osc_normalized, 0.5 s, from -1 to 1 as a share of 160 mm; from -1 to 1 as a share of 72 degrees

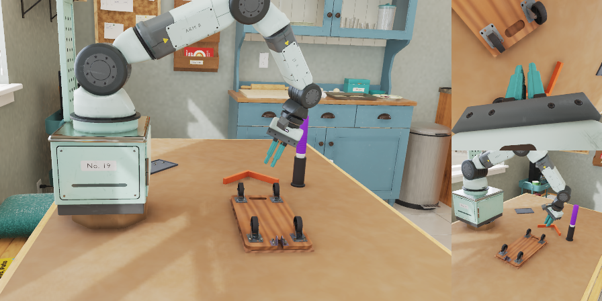R 452 108 113, -36 9 -93, -87 34 36, 11. Camera 144 -1026 453, 14 95 -26, 99 -14 4

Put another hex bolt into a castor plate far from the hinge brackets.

[-0.363, 0.607, 0.018, 0.141, 0.072, 0.446, 0.77]
